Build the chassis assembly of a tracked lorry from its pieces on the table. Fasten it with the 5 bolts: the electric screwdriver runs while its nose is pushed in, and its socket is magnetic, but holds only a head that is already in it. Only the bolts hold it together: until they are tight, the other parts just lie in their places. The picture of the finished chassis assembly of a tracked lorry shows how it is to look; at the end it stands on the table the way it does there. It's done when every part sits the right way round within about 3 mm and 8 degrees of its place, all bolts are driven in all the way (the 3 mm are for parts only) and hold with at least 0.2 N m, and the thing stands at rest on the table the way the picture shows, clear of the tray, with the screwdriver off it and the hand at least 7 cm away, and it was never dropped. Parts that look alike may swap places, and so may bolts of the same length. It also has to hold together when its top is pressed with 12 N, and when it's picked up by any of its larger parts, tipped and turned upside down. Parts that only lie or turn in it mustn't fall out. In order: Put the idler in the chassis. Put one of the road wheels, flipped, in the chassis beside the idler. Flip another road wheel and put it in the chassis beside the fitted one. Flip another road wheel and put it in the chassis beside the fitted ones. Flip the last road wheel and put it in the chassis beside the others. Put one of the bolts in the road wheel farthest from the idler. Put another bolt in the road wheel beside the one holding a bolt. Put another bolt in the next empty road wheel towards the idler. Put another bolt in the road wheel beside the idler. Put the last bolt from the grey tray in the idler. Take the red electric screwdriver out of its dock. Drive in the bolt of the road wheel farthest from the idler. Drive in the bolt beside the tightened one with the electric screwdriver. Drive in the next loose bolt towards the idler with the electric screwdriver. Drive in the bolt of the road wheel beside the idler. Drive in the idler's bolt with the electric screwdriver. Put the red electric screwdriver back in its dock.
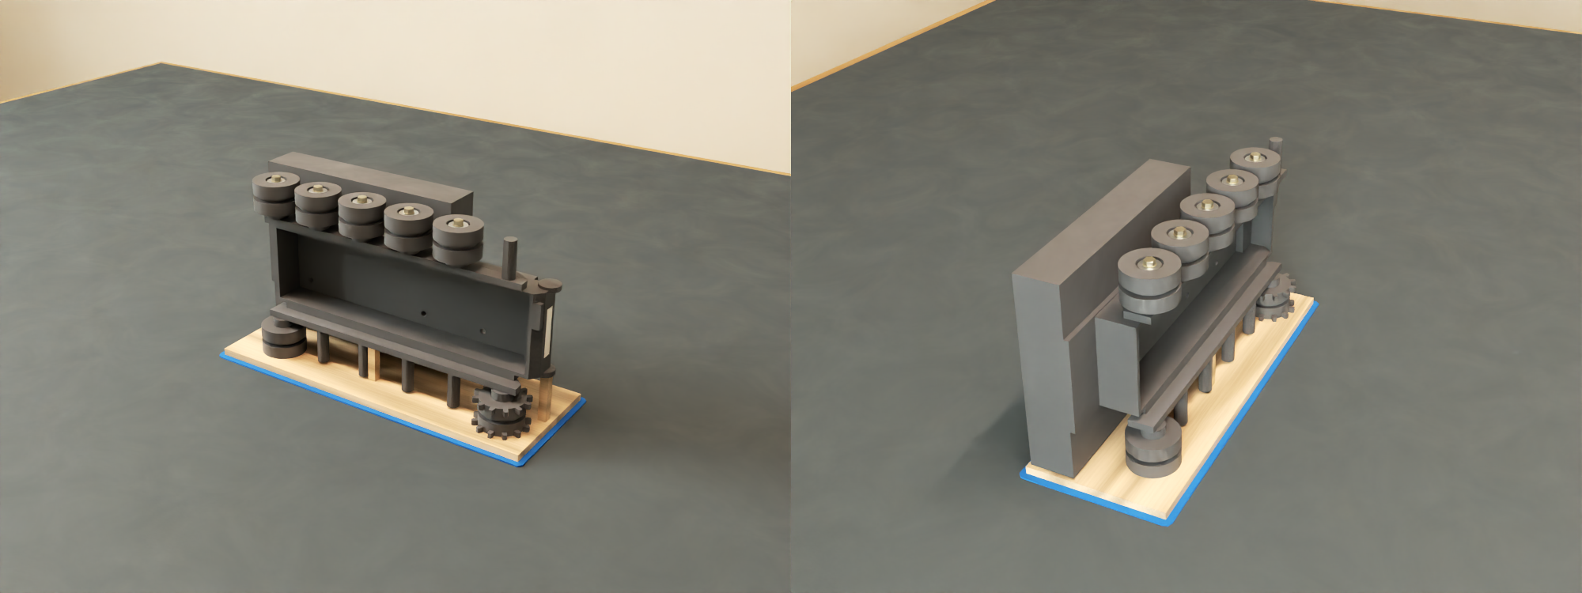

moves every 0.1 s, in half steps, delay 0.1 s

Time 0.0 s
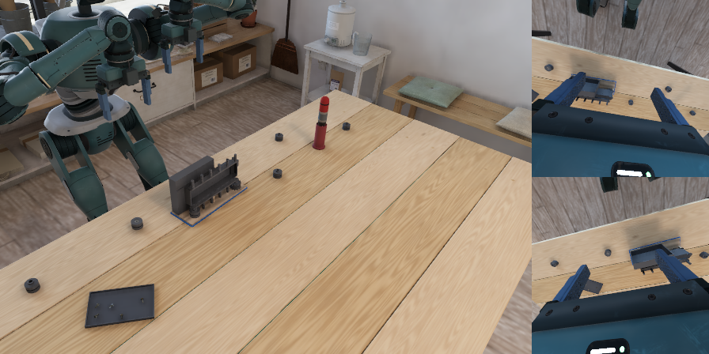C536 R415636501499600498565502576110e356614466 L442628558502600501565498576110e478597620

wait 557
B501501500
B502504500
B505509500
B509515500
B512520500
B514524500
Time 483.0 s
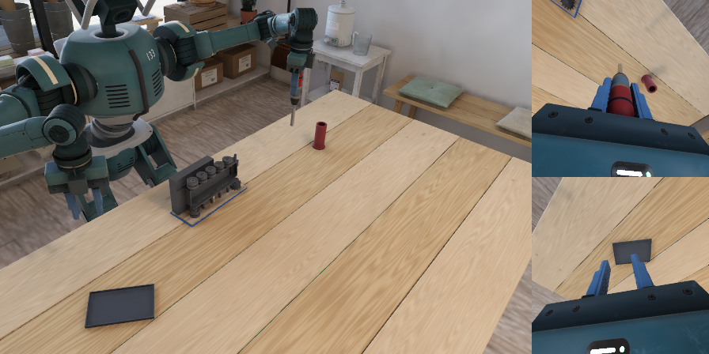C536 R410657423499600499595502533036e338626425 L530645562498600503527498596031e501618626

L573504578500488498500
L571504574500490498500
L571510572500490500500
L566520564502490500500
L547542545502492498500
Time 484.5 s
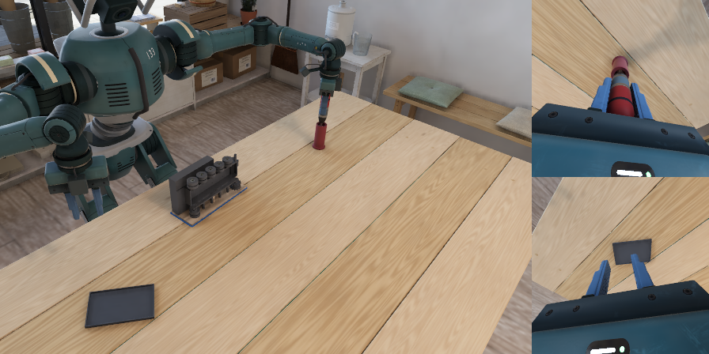C536 R410657423499600499595502533036e338625425 L554676587498600502515498599031e496624634

hold
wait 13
L502500498
L502502498
L502504498
L502504500
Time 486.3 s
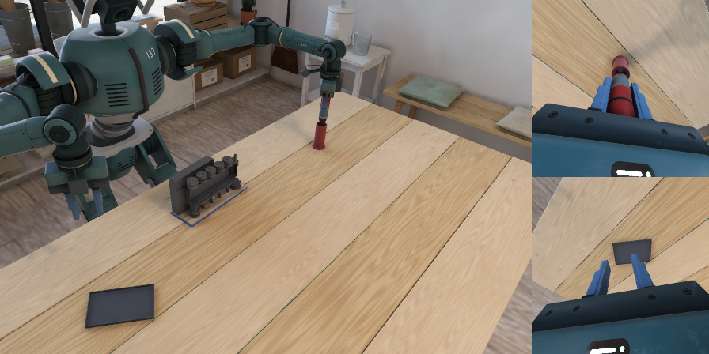C536 R411657423499600499595502533036e338625425 L554676586498600503515498599031e496624633

hold
L500502500
L498502500
L496504500
L498506500
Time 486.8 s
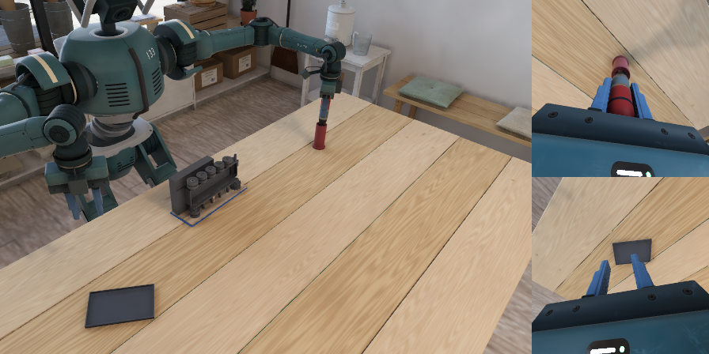C536 R410657423499600499595502533036e338625425 L554678586498600502515498599031e496624634

L500508500
L502510500
L502508500
L502504500
hold
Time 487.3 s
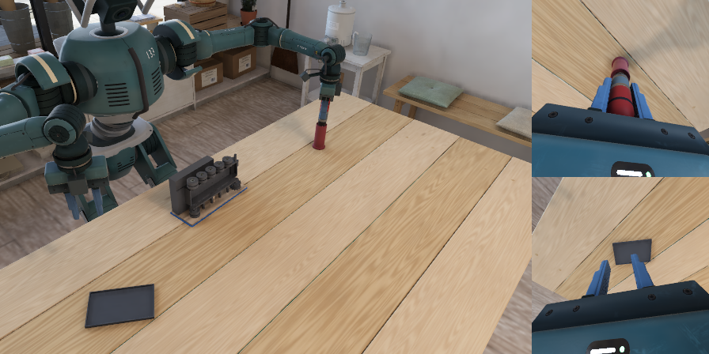C536 R410657423499600499595502533036e338625425 L554680587498600503515498599031e497624633

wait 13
L502502498500500498525
hold
hold
hold
hold
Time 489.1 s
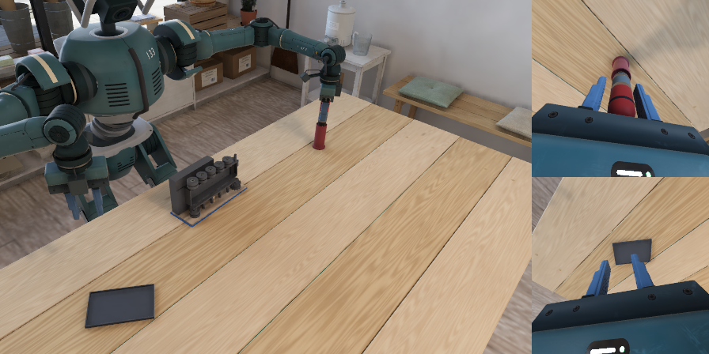C536 R410657423499600499595502533036e338625425 L555680586498600503515498599055e497624633

hold
L500494500
L500478500
L500456500
L500428500
